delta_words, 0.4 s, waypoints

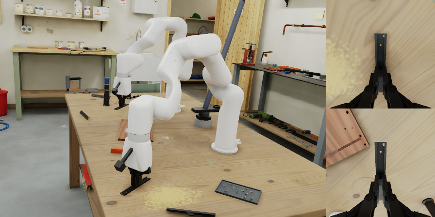R -212 462 1759, 0 100 0, -94 0 35, 7. L -55 529 970, 0 100 0, -84 0 55, 7. Camera 560, 2 27 96, 100 -7 0

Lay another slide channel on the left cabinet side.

R right 30 up 4 near 36 ccw 38 close 7 L right 0 tipaway 0 close 7
